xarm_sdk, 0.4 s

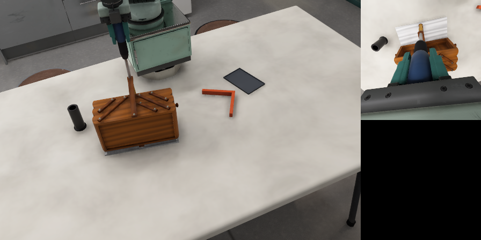R 229 -177 327, 0 0 -100, 22 97 0, 34. Camera 1240 -337 920, -67 22 -70, 39 92 -8
arm.set_servo_cartesian([229.1, -176.7, 327.3, 179.9, 0.2, 167.1])
arm.set_gripper_position(312)

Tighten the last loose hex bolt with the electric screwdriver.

arm.set_servo_cartesian([229.5, -176.8, 322.2, 179.9, 0.2, 167.1])
arm.set_gripper_position(9)
